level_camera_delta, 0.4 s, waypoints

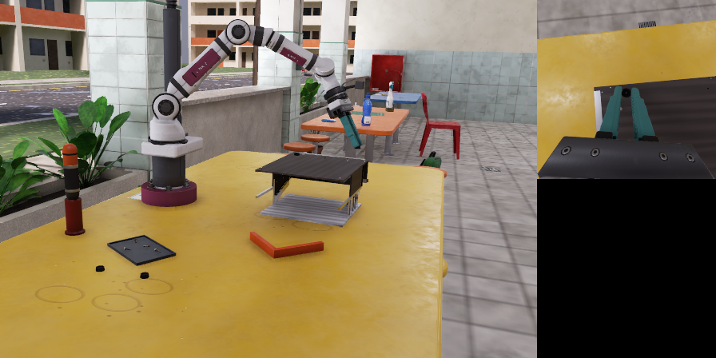R 272 235 1476, 42 86 -28, -54 -1 -84, 16. Camera 1193, 1 23 97, 100 -3 0

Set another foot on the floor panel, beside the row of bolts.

R504533518501497500494
